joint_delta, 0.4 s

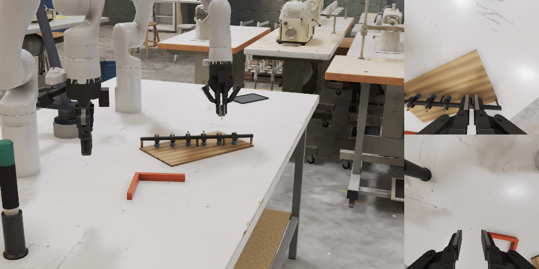R joints 3 15 37 121 -12 48 68, 349 -481 931, 0 -1 -100, -45 89 -1, 34. L joints 34 31 21 112 -38 35 -106, 480 130 864, 11 -21 -97, 87 50 -2, 6. Camera 946 -1486 1326, -30 90 -31, 95 32 1

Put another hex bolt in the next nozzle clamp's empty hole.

L422519363525356402659499
